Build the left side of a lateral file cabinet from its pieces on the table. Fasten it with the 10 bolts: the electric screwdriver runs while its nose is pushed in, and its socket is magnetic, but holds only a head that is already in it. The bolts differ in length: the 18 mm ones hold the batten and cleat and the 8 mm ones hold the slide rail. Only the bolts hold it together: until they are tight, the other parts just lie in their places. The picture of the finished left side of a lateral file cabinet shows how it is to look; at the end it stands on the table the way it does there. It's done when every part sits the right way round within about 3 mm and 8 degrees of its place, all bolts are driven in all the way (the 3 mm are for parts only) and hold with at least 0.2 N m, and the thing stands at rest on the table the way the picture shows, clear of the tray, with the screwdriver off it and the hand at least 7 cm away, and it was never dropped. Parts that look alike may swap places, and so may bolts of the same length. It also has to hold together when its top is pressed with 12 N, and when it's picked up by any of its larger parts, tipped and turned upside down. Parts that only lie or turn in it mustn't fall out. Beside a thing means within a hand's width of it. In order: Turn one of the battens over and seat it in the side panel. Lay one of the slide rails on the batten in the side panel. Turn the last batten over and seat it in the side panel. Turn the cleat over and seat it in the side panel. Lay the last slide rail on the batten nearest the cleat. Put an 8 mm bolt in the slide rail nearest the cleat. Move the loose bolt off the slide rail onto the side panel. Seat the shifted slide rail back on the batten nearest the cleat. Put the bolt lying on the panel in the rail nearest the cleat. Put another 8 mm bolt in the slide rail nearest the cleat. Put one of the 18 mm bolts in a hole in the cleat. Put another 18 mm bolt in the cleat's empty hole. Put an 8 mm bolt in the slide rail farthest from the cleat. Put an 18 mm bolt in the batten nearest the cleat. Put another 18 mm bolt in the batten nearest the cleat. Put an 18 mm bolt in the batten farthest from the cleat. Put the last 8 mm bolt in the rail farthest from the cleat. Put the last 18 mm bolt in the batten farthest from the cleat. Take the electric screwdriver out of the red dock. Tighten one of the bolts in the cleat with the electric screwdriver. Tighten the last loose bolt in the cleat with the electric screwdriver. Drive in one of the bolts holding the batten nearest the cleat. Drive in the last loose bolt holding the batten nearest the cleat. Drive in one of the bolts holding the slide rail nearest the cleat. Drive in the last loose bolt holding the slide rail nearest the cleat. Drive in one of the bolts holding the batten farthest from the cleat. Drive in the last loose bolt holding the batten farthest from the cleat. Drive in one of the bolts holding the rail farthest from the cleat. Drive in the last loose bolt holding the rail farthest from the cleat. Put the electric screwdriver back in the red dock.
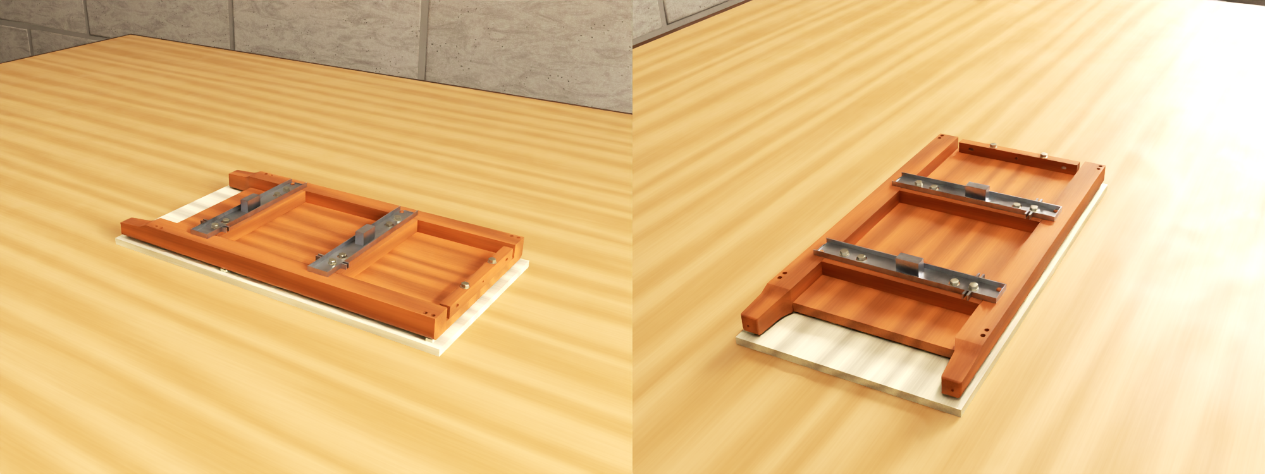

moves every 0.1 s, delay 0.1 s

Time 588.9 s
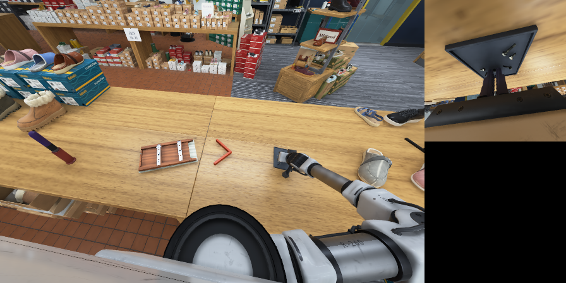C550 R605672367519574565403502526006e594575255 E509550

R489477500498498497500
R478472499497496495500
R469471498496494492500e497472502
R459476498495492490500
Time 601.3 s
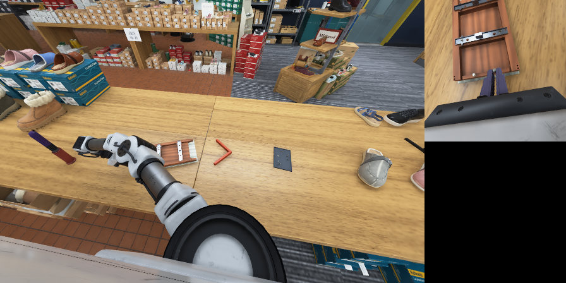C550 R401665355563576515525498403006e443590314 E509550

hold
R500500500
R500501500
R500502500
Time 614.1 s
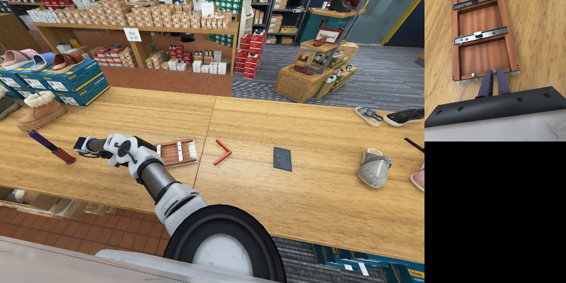C550 R401666355563576515525498403011e443591314 E509550

hold
hold
hold
hold
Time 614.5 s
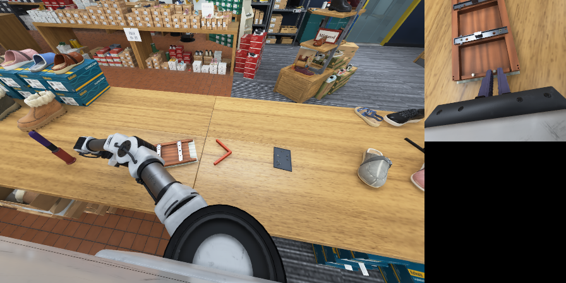C550 R401666355563576515525498403011e443591314 E509550

hold
hold
hold
hold
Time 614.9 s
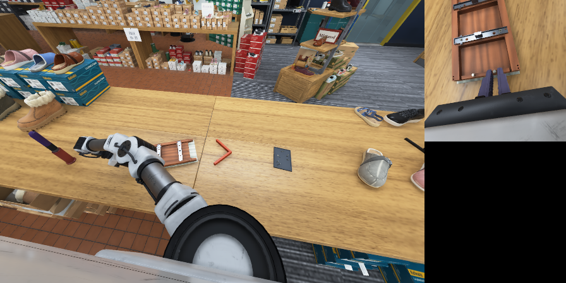C550 R401666355563576515525498403011e443591314 E509550

hold
hold
hold
hold
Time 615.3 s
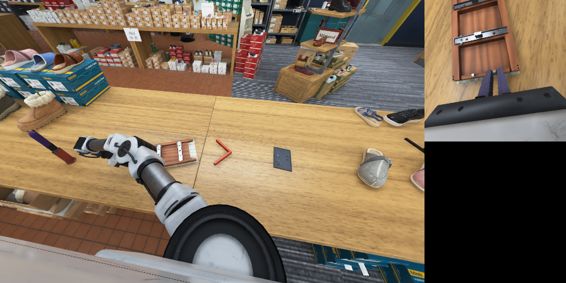C550 R401666355563576515525498403011e443591314 E509550

hold
hold
hold
hold
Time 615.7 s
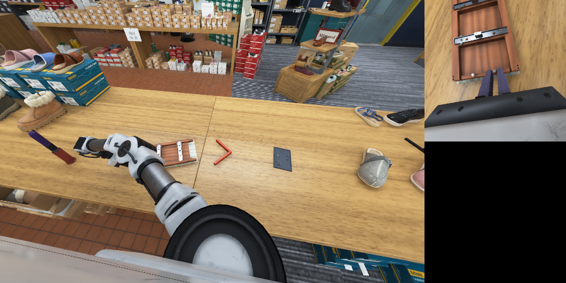C550 R401666355563576515525498403011e443591314 E509550

hold
hold
hold
hold
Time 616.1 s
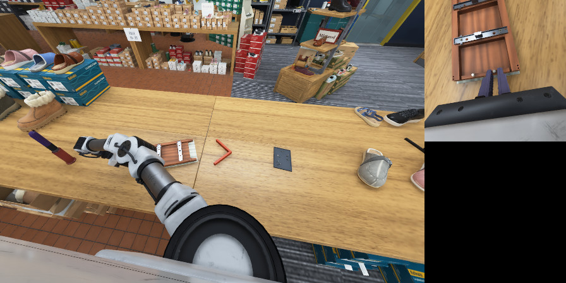C550 R401666355563576515525498403011e443591314 E509550

hold
hold
hold
hold
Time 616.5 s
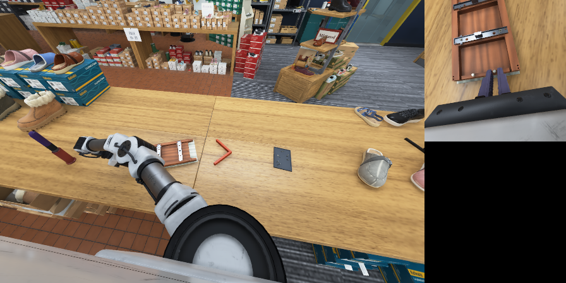C550 R401666355563576515525498403011e443591314 E509550

hold
hold
hold
hold
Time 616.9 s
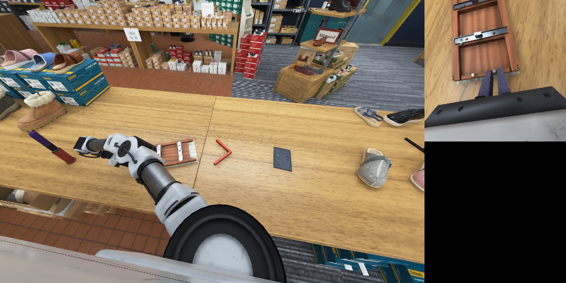C550 R401666355563576515525498403011e443591314 E509550

hold
hold
hold
hold
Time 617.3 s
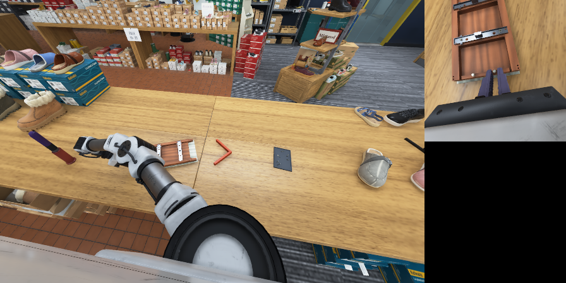C550 R401666355563576515525498403011e443591314 E509550

hold
hold
hold
hold
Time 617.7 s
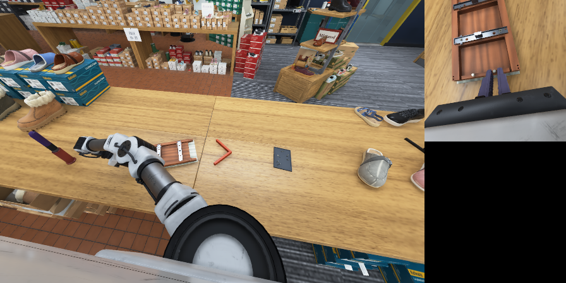C550 R401666355563576515525498403011e443591314 E509550

hold
hold
hold
hold
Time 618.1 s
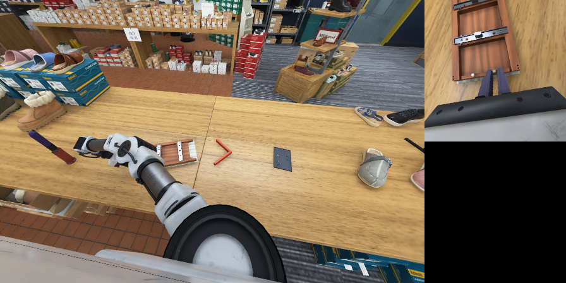C550 R401666355563576515525498403011e443591314 E509550

hold
hold
hold
hold
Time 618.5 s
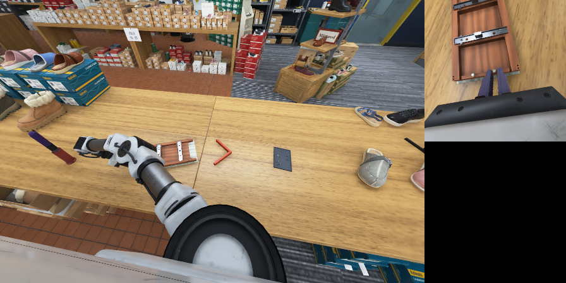C550 R401666355563576515525498403011e443591314 E509550

hold
hold
hold
hold
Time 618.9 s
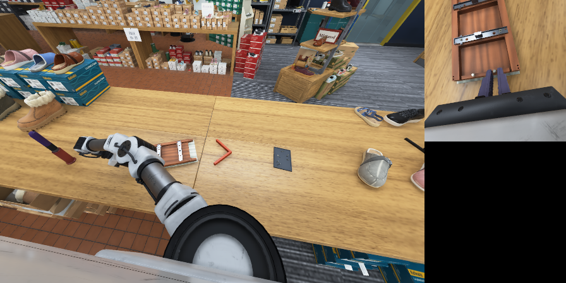C550 R401666355563576515525498403011e443591314 E509550

hold
hold
hold
hold
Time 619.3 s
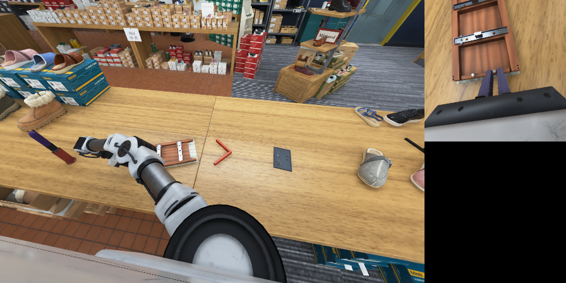C550 R401666355563576515525498403011e443591314 E509550

hold
hold
hold
hold
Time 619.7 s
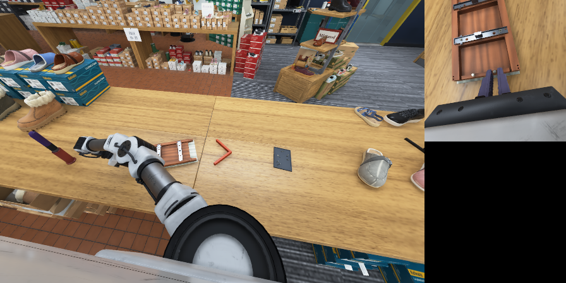C550 R401666355563576515525498403011e443591314 E509550

hold
hold
hold
hold
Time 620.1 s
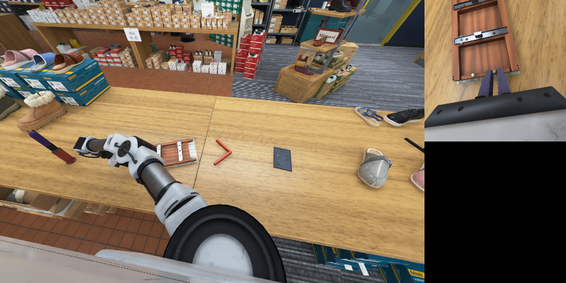C550 R401666355563576515525498403011e443591314 E509550

R500497500
R501493500
R506489501
R514487501500500501500
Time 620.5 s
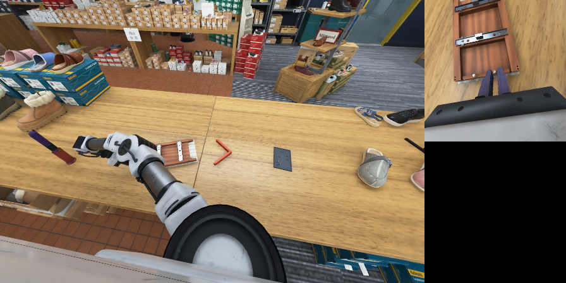C550 R401664355563576515525498403011e443590315 E509550

R527489502500501502500
R538492501500502504500
R548496500500502504500
R554497500500502505500
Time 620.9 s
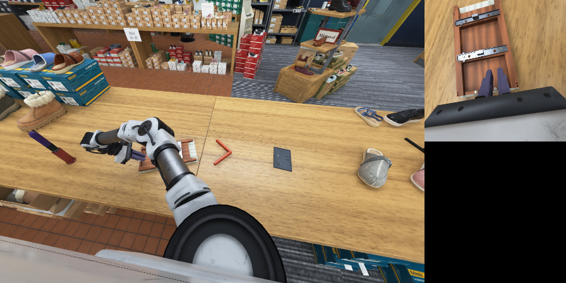C550 R413660355560579515524499403011e457582326 E509550

R556498500499502505500
R556497501499502505500
R556498501499502504500
R557499501499502504500
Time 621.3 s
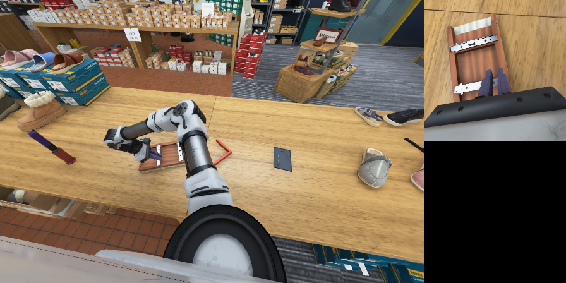C550 R433659356555582514523501403011e482574336 E509550

R556499502499502505500
R555498502500502505500
R555497502500502505500
R555497502499502504500
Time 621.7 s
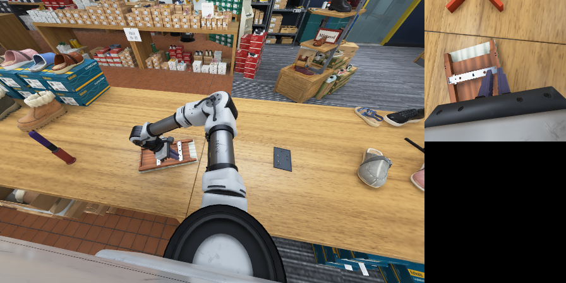C550 R458658356549586512520502402011e507568338 E509550

R555497502499502505500
R555497502499502505500
R556498502500502505500
R556498502500502504500
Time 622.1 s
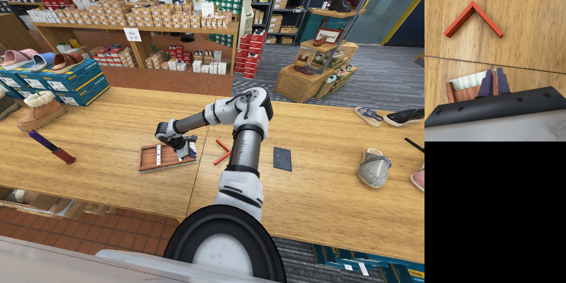C550 R481657357543590510518503402011e531562333 E509550

R555499502499502504500
R555499502499502505500
R556501501499502505500
R557501501500502504500
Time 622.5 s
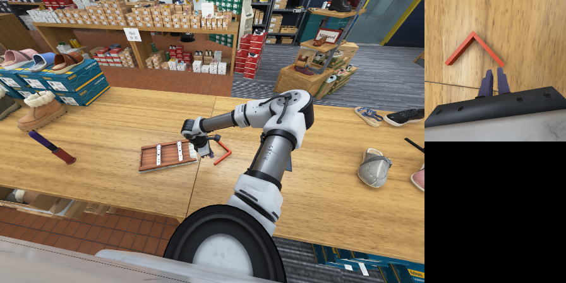C550 R504657358537593508515503401011e551557323 E509550

R556501502500502504500
R556501502499502505500
R556501502499502505500
R556502501499502505500
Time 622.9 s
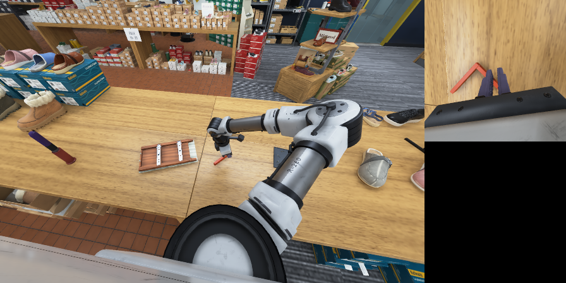C550 R527657358531595507512503401011e568555308 E509550

R555503502499502504500
R556503504499502504500
R556503505500502505500
R556502503500502505500
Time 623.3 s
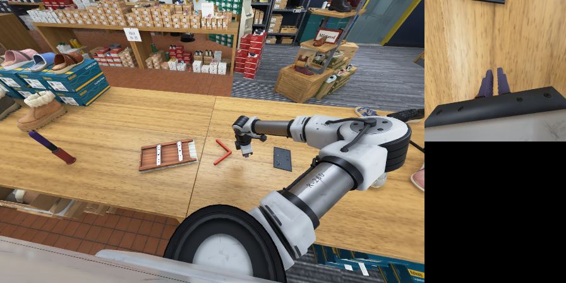C550 R550658359525597504509502400011e578554294 E509550

R556501502500502505500
R555501502499502504500
R555502502499502504500
R554503501499502504500
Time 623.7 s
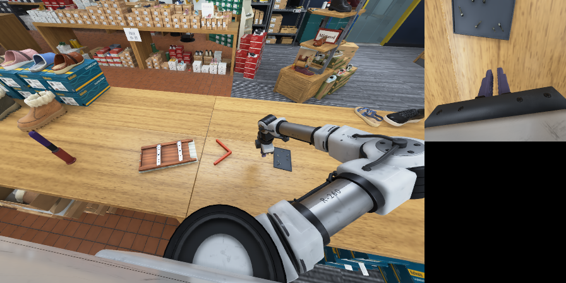C550 R573659360518598503506502400011e585557284 E509550

R555503500499502505500
R555503499499502505500
R551501500500502504500
R542500501500502503500
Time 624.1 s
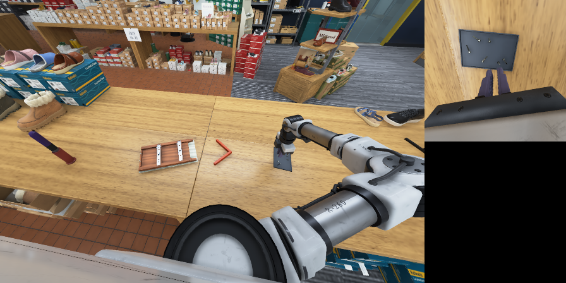C550 R595660360511599501503501400011e588563278 E509550

R530500502500501502500
R519500501
R508500501500500501500
hold
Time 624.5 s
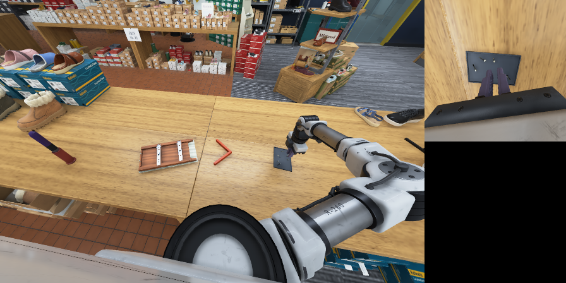C550 R606660361508600501502501400011e589567277 E509550

hold
hold
hold
hold
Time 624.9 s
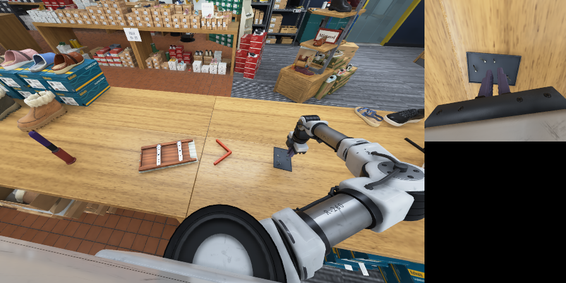C550 R606660361508600501501501400011e589568277 E509550

hold
hold
hold
hold
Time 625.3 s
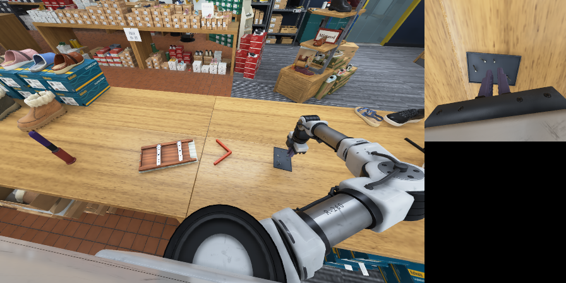C550 R606660361508600501501501400011e589568277 E509550

hold
hold
hold
hold
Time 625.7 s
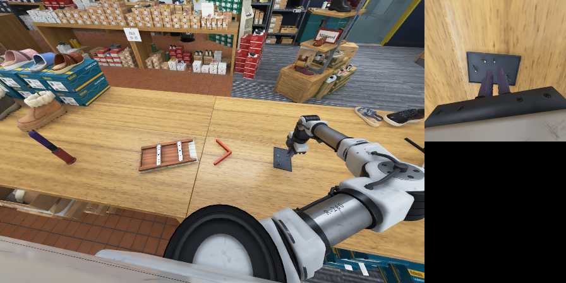C550 R606660361508600501501501400011e589568277 E509550

hold
hold
hold
hold
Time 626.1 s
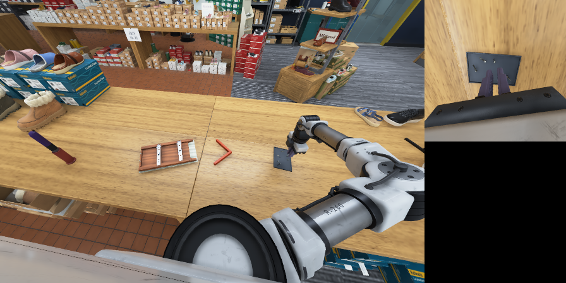C550 R606660361508600501501501400011e589568277 E509550

hold
hold
hold
hold
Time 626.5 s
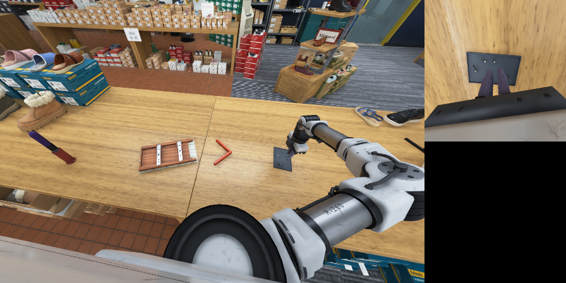C550 R606660361508600501501501400011e589568277 E509550

hold
hold
hold
hold
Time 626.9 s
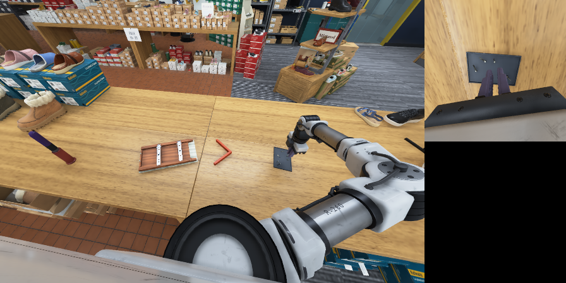C550 R606660361508600501501501400011e589568277 E509550

hold
hold
hold
R500505500
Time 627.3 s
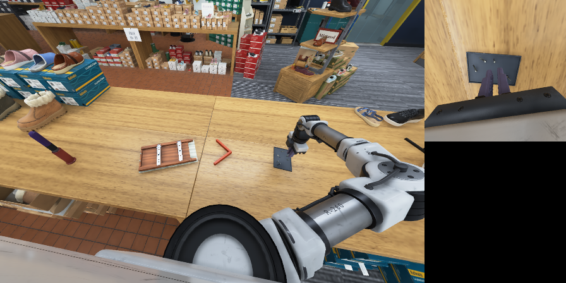C550 R606660361508600501501501400011e589568277 E509550

R501515500
R500524501
R499527502
R499524501
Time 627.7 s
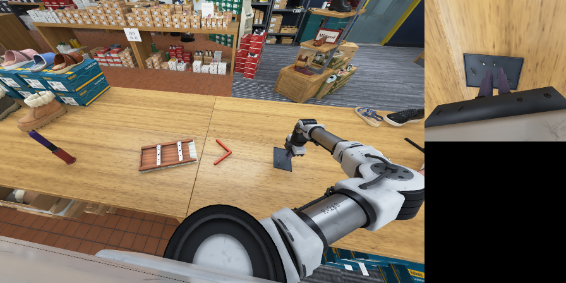C550 R606667361508600501502501400011e589571279 E509550

R500516500
R500508500
R500504500
R500504500
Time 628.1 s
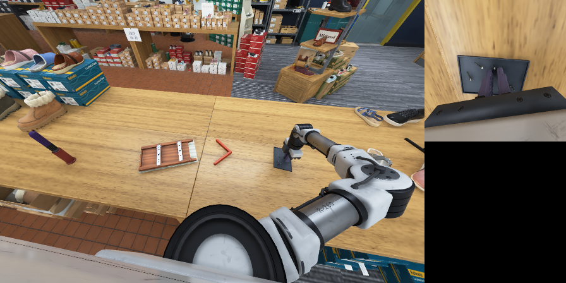C550 R606672361508600501501501400011e588575280 E509550

R501503500
hold
hold
hold
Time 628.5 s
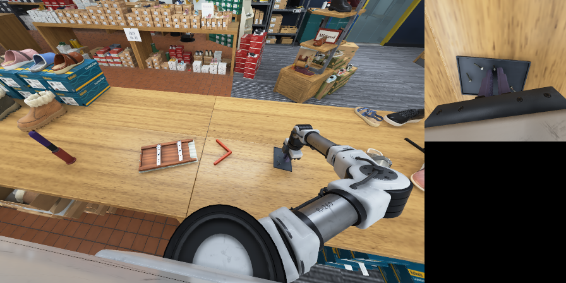C550 R607673361508600501502501400011e588576280 E509550

hold
R500501500
hold
hold
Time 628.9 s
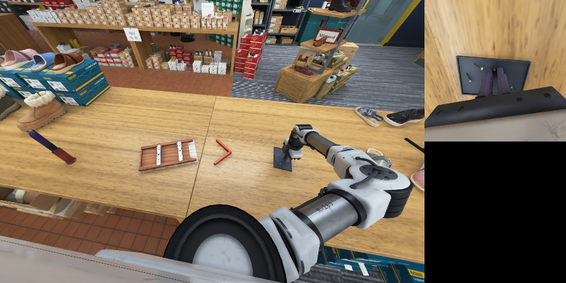C550 R607673361508600501501501400011e588576280 E509550

R501501500
hold
hold
R501501500500500499489
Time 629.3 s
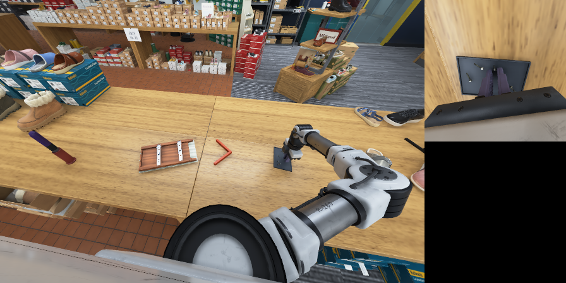C550 R607673361508600501501501400011e588576280 E509550

hold
hold
hold
hold
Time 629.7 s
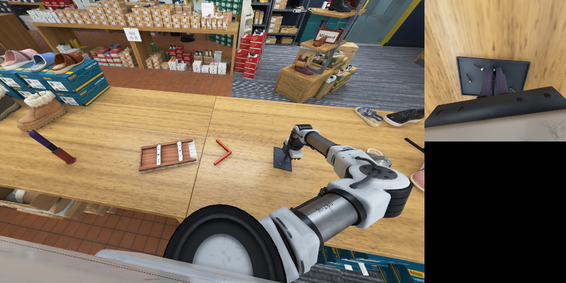C550 R607673361508600501501500400006e588576281 E509550

R500501500
hold
hold
hold
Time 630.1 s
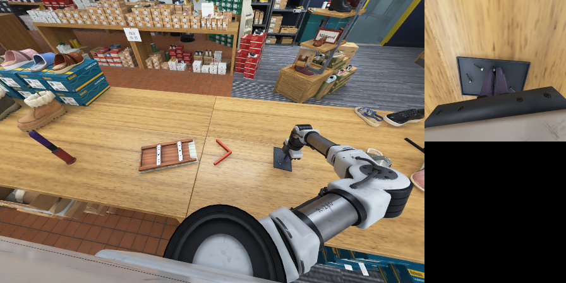C550 R607673361508600501501501400006e588576280 E509550

hold
hold
hold
hold
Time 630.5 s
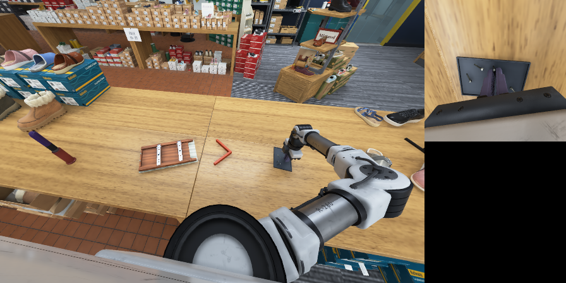C550 R607673361508600501501501400006e588576280 E509550

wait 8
R500500500
R500496500
R497490500500500501500
R492481502499499502500
R484476503498499504500
R473473505498498506500
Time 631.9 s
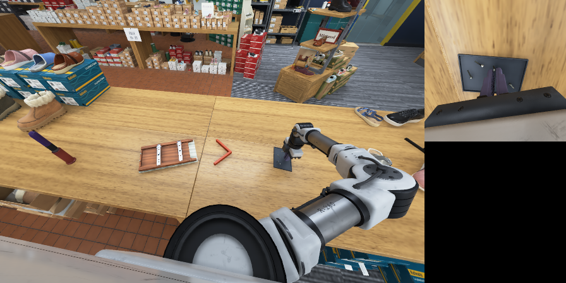C550 R605670361507600500502500400006e588573280 E509550

R462476506497497508500
R455480507496496510500
R451487507495496511500
R448493508496496512500
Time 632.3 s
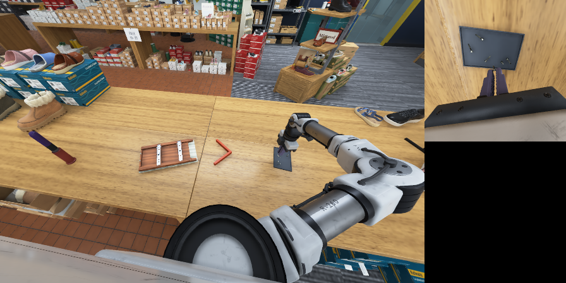C550 R591660364497600496506497400006e587569281 E509550

R446496508496496512500
R446497509496496512500
R446497509496496512500
R446498509496496513500
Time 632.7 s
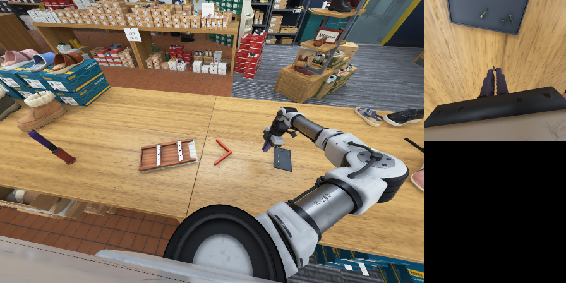C550 R570657367481598490513492401006e585571287 E509550

R446498509497496513500
R447497509497496513500
R447497508497496512500
R447498508497497512500
